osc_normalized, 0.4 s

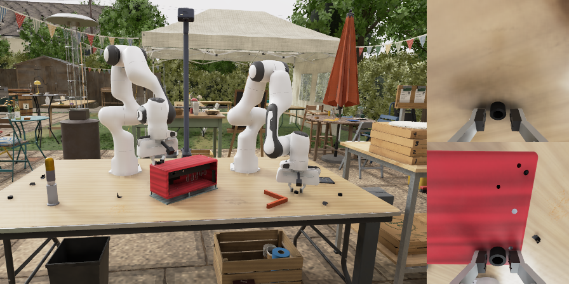R 443 -149 928, 0 0 -100, 60 -80 0, 28. L 462 518 778, 1 0 -100, -34 -94 0, 32. Camera 1767 -82 1281, -97 14 -19, 13 99 2

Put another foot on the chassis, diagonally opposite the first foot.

[0.000, 0.000, 0.000, 0.000, 0.000, 0.000, 0.29, 0.001, -0.001, -0.015, 0.000, 0.000, 0.000, 0.21]
